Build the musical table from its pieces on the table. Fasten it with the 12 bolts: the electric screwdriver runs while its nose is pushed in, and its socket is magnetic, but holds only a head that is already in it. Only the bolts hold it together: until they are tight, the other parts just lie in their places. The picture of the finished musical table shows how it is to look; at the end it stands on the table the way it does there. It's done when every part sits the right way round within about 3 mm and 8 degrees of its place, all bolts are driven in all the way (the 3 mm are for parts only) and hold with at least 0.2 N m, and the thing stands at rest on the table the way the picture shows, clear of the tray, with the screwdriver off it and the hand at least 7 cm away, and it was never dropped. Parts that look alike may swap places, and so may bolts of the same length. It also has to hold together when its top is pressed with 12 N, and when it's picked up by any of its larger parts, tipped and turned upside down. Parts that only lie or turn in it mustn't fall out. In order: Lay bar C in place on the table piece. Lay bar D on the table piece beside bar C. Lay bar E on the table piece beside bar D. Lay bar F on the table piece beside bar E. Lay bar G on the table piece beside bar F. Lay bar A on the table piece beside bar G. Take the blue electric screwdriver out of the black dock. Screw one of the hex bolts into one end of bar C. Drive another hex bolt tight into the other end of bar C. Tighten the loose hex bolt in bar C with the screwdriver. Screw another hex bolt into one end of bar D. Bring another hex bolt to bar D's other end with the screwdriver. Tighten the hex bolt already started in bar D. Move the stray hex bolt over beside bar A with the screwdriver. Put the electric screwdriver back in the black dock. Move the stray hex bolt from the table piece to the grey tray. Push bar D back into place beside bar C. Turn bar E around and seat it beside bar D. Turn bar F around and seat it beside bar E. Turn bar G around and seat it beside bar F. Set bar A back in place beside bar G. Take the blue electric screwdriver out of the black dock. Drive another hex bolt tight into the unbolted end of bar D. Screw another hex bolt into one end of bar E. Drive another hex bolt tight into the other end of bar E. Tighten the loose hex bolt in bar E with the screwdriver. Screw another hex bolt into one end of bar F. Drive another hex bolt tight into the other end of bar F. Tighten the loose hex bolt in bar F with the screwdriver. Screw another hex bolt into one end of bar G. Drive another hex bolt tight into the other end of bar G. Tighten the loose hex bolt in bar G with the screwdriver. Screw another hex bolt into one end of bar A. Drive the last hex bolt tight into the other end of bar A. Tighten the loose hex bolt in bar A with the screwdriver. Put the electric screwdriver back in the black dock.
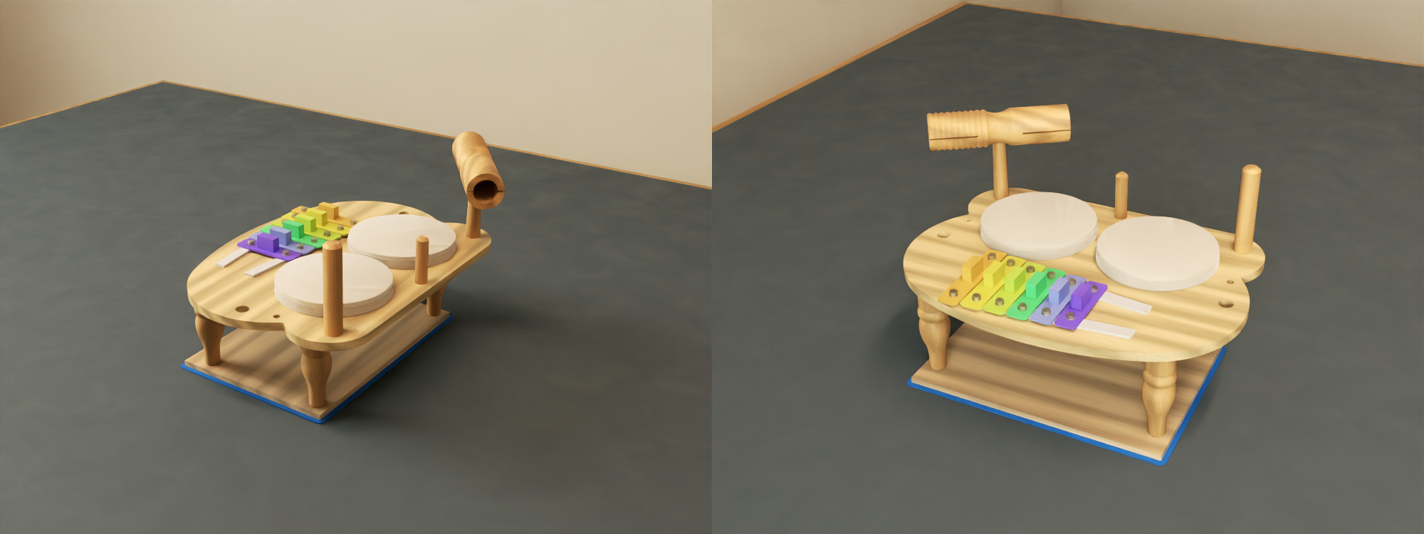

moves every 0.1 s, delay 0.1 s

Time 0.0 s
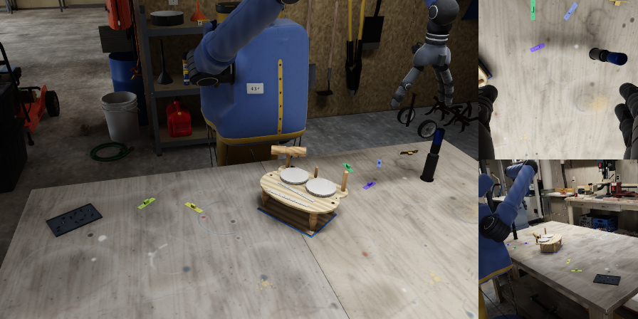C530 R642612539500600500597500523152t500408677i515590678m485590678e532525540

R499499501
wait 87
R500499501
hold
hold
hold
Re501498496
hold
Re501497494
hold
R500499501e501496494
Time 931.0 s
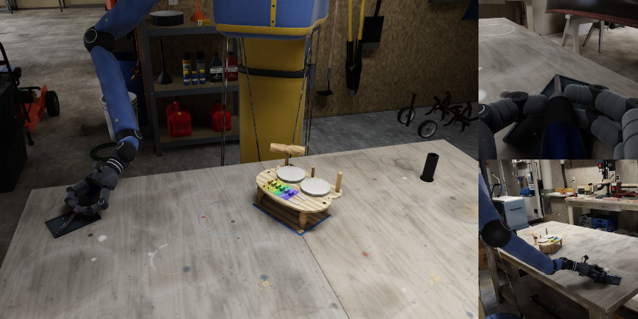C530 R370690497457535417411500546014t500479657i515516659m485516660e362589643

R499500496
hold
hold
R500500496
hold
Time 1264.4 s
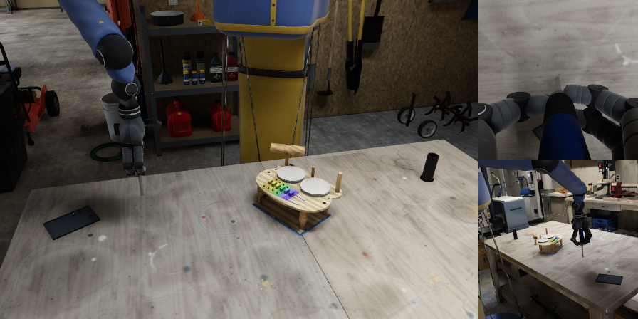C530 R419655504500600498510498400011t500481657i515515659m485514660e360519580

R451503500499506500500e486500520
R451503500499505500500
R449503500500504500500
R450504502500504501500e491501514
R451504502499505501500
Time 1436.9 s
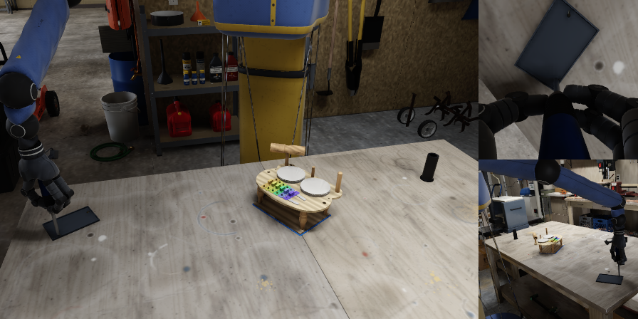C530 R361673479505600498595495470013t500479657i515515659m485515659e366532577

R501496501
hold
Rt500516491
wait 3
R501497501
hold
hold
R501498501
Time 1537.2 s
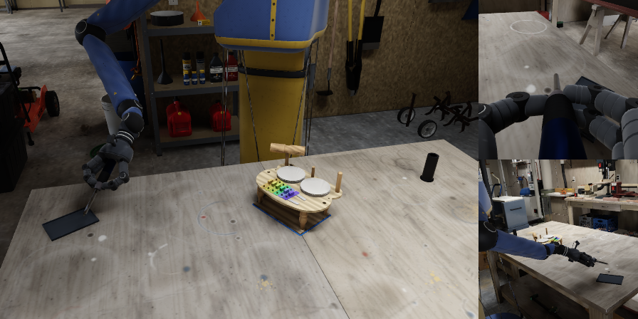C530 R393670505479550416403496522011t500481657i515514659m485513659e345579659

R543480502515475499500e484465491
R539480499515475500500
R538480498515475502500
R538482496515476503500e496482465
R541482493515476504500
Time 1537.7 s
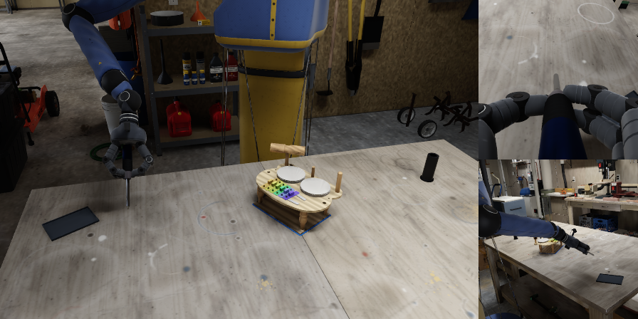C530 R414662506509568428402494481011t500481657i515514659m485513659e341568653

R541484491514476505500
R542483489514476506500e512491440
R543483489513476508500
R545484490512476509500
R547486492512476510500e526490427
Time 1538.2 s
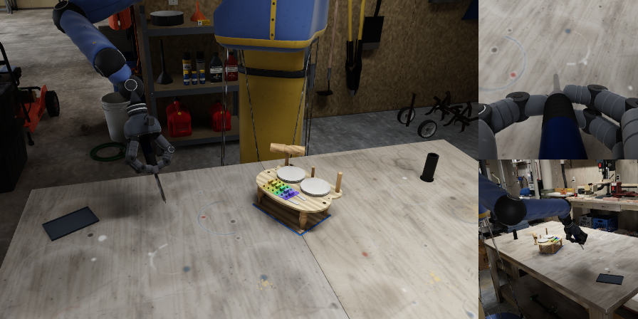C530 R436654501528584454421493440011t500481657i515514659m485513659e345564625

R551484493511476511500
R553485495509477511500
R557485497508478511500e544486427
R556487497507479512500
R554488496506479512500
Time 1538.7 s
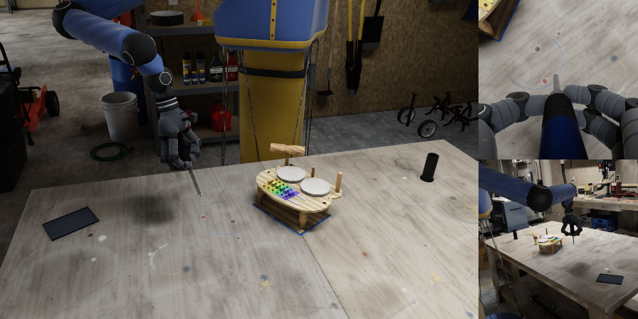C530 R466647499524596482458493409011t500481657i515514659m485513659e368557580

R553490498504480512500e553485440
R553490499503481511500e553469441
R553490501502482510500e554451441
R552490501502483510500e558442445
R552490503501483510500e564440451
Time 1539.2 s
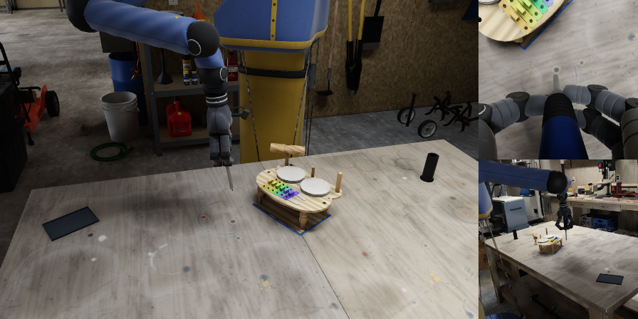C530 R494644498508599494495494400011t500481657i515514659m485513659e397537548

R551489505500484509500e564452461
R550491506500484507500e563460469
R550492506499484505500e565454473
R550493505499485503500m500488493e559463480
R549494504500486501500
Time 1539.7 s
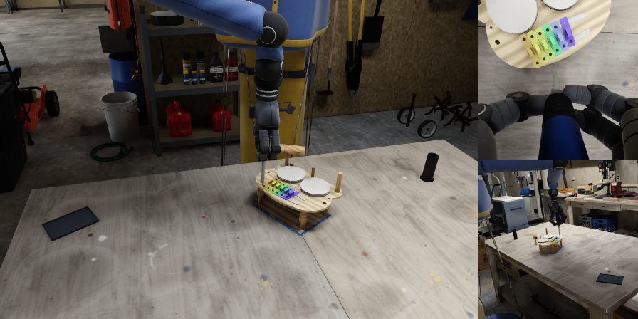C530 R519640500496600494524495403011t500481657i515514659m485513659e426515533

R545498504501488500500e538499491
R536503506500490499500
R525506504500493499500
R513509502
R505510502
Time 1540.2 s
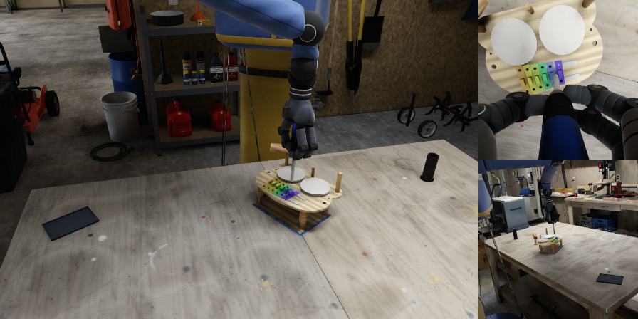C530 R540641502497600494543496410011t500481657i515514659m485513659e446513528

hold
hold
Rt500514492
hold
hold
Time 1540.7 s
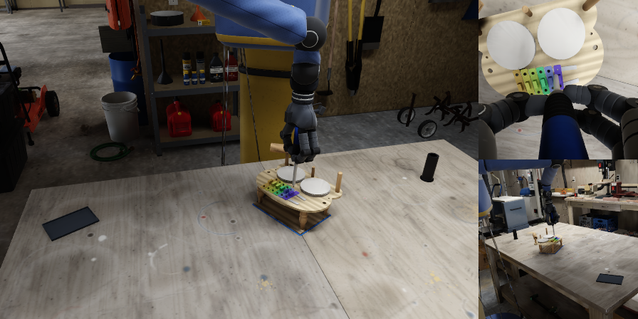C530 R541644502497600494543496410011t500481657i515514659m485513659e447515528

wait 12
R501499501
R503500500
R504502500
R504503500
R503502501
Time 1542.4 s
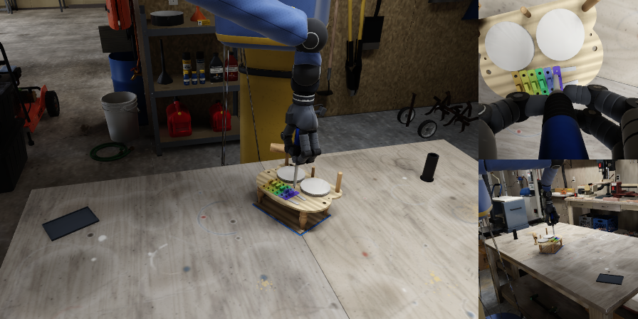C530 R542645502497600494543496410011t500481657i515514659m485513659e448516528

R503502501
R503502501
R503502501
R502503502
R501503501
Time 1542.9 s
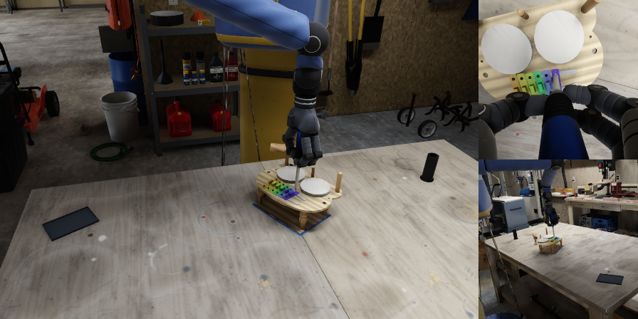C530 R543647502497600494543496410011t500481657i515514659m485513659e450518528

R501503501
R501501501
R501500501
hold
R501499501
R501500500
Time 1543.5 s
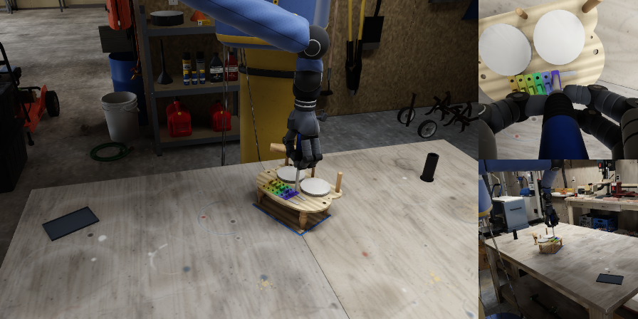C530 R543649502497600494543496410011t500481657i515514659m485513659e450519528

hold
R501501501
R501498501
Rm500488494
hold
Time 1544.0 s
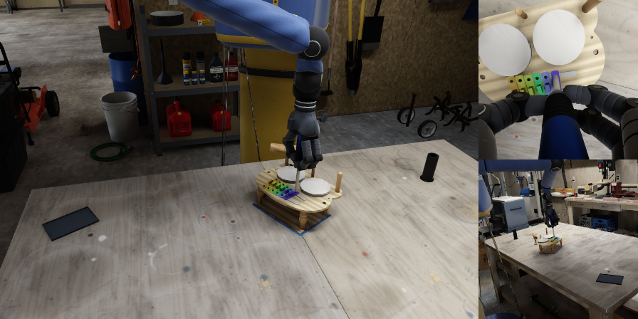C530 R543649502497600494543496410011t500481657i515514659m485513659e450520528

hold
hold
hold
hold
hold
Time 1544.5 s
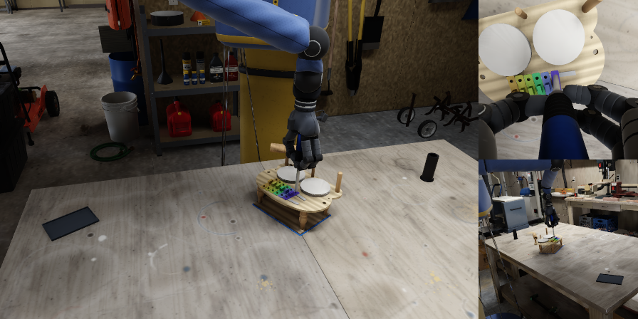C530 R543649502497600494543496410011t500481657i515514659m485513659e450520528

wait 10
R501499501
hold
R501500501
R501500502
hold
R500499502
hold
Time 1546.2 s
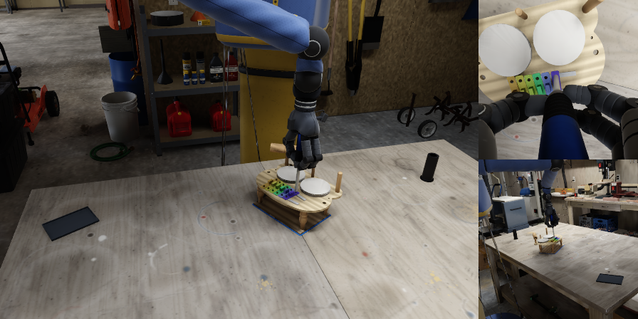C530 R543650502497600494543495410011t500481657i515514659m485513659e450520528

R500499501m500489494
R500499500
hold
R501499500
hold
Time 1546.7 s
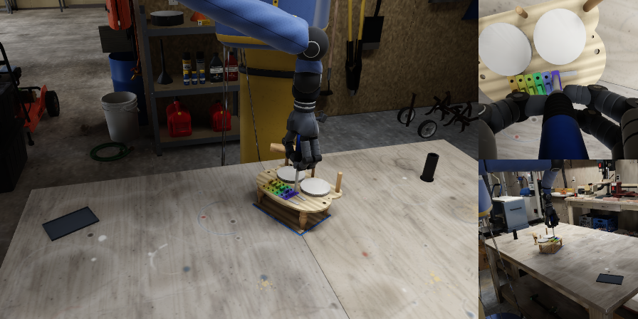C530 R543650502497600494543496410011t500481657i515514659m485513659e450520528

R502499500
R501499501
hold
hold
R501500501
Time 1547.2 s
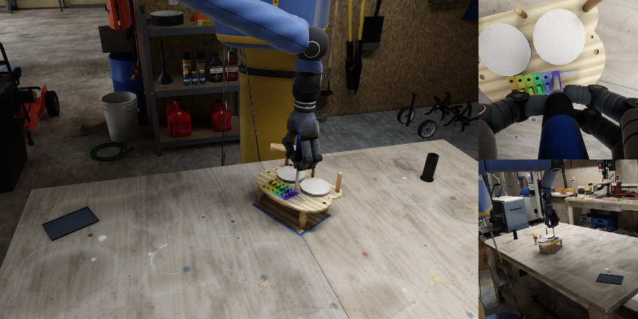C530 R543650502497600494543495410011t500481657i515514659m485513659e450520528

hold
Re484560509
hold
hold
R500499501499499501500
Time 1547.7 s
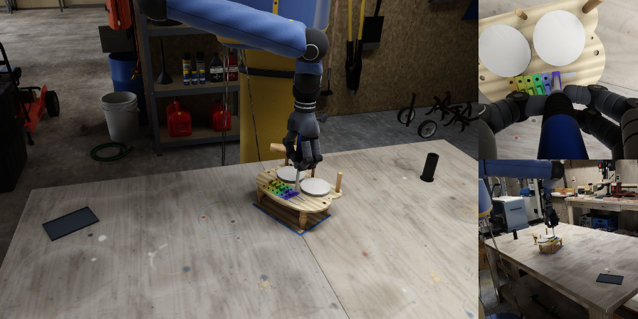C530 R543650502497600494543496410011t500481657i515514659m485513658e446534530

hold
hold
hold
hold
hold
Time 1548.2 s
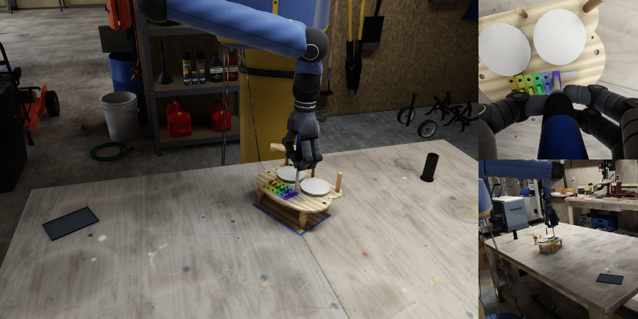C530 R543650502497600493544495410010t500481657i515514659m485513658e446535530

hold
R501500501
hold
hold
hold
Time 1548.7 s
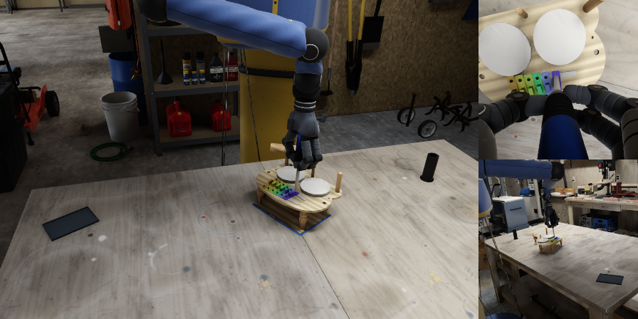C530 R543650502497600493544495410010t500481657i515514659m485513658e446535530

hold
hold
hold
Rm500489495e501497500
R500499502e502491499
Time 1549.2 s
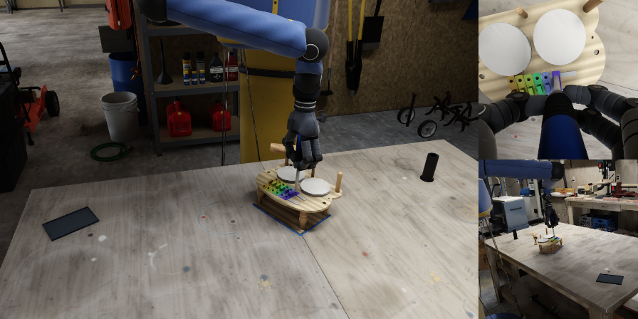C530 R543650502497600493544495410010t500481657i515514659m485513658e446535530

Re503489498
R500499502e503489498
Rt500515491e503488498
R501498502e503488498
R501500502e503490498
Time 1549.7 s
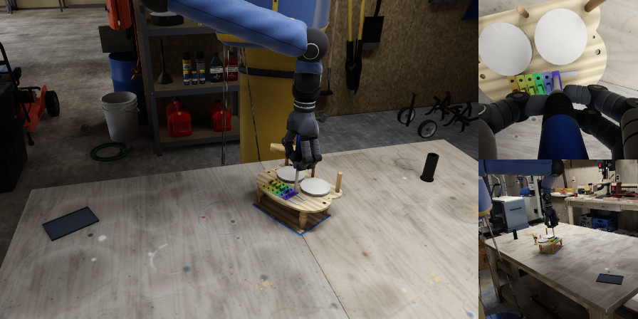C530 R543650503497600493544495410011t500481657i515514659m485513659e447527529

R501502500e504491498
R501502500
R500503501
R500504501
R501505500
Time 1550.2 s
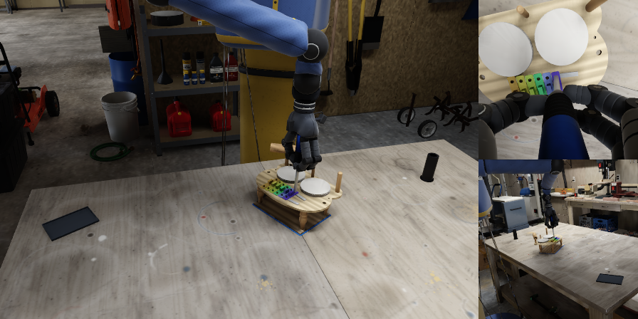C530 R543651503497600493544495410010t500481657i515514659m485513659e448525528

R501504501
R501502502
hold
R501502502
hold
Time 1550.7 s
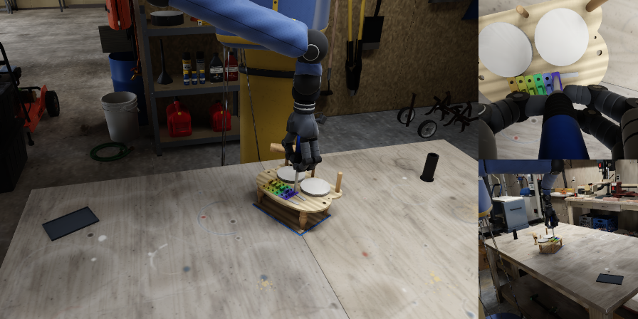C530 R543652503497600493544495410010t500481657i515514659m485513659e449525528

R500502501
hold
R500502500
hold
R501502500
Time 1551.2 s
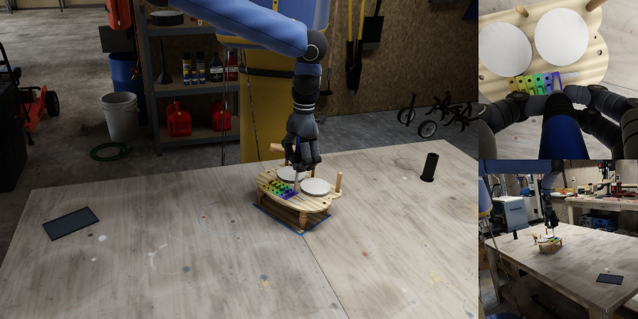C530 R543652503497600493544495410010t500481657i515514659m485513659e448525528

hold
R501501501
hold
R501502501
hold
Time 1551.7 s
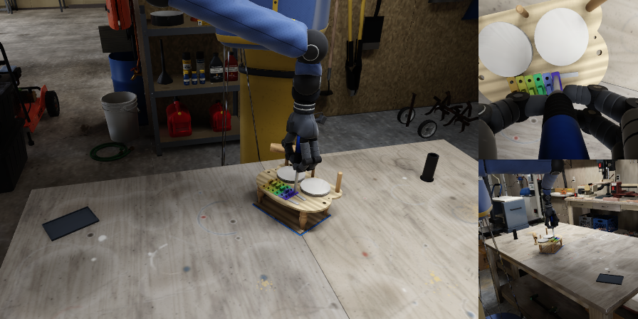C530 R543652502497600493544495410010t500481657i515514659m485513659e448525528

hold
R501501501
hold
hold
hold
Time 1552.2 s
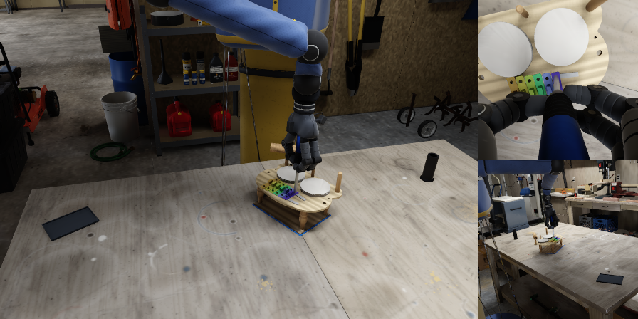C530 R543652503497600493544495410010t500481657i515514659m485513659e449525528

hold
hold
hold
hold
hold
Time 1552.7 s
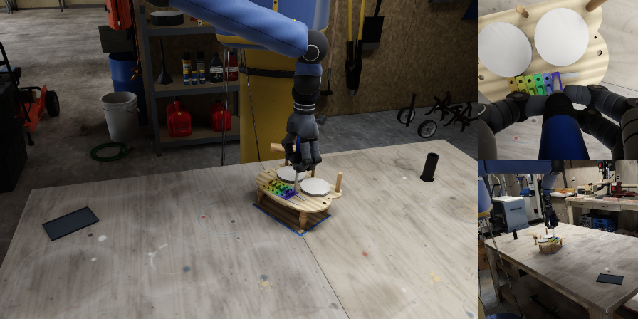C530 R543652503497600493544495410010t500481657i515514659m485513659e449525528

hold
hold
hold
hold
R501502501
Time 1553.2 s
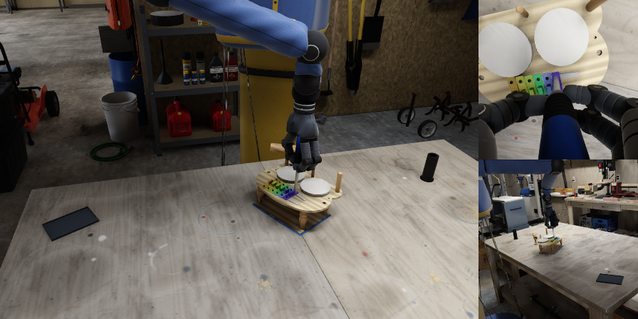C530 R543652503497600493544495410010t500481657i515514659m485513659e449525528

R501503501
hold
hold
R501502501
R501503501
